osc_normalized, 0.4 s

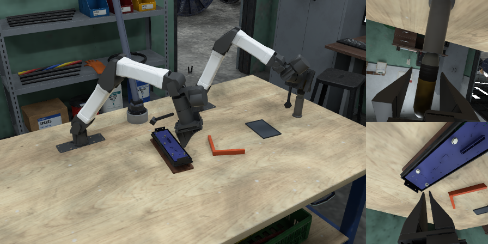R 426 -17 90, 23 20 -95, -77 63 -5, 11. L 378 683 142, -15 92 -37, -99 -16 1, 66. Camera 1456 -687 853, -74 48 -48, 54 84 0

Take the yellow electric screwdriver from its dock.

[0.001, 0.001, 0.002, 0.000, 0.000, 0.000, 0.71, 0.002, 0.015, -0.007, 0.000, 0.000, 0.000, -0.75]
